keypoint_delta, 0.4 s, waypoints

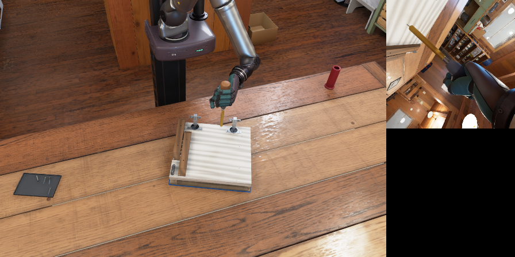R 59 816 883, -95 5 -30, 30 21 -93, 0, tips 35 63 103, 20 37 69, 5 35 70, -9 28 69, -21 27 69. Base. Camera 1087, 1 74 68, 100 -1 0

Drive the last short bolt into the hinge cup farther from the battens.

R576529530501501497502501498t499502499i501507487m498507486r498514482l498513479 B500500500
